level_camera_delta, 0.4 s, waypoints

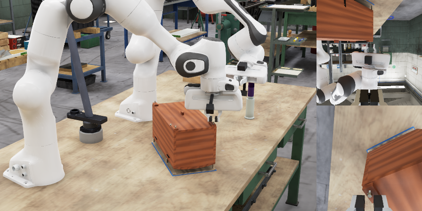R 192 556 1523, 4 100 -1, -97 4 23, 11. L 323 503 1802, -43 28 -86, 89 -1 -45, 2. Camera 757, 0 32 95, 100 1 0

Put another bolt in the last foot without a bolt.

R501489500501500504500 L473531459488508508498
